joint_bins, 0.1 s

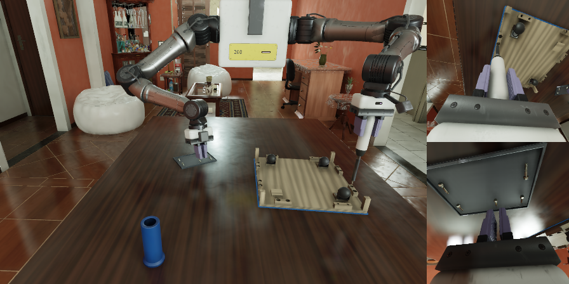R joints 39 51 -75 116 -137 69 -144, 403 -213 37, 20 11 -97, -50 86 0, 9. L joints 90 43 -106 87 90 -73 -136, 587 274 208, 3 -1 -100, 0 -100 1, 30. Torso joints 381. Base. Camera 1295 -159 466, -92 -1 -39, -1 100 1

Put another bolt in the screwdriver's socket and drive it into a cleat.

128 128 128 127 128 128 128 26 128 128 128 127 128 128 127 3 128 128 128 128
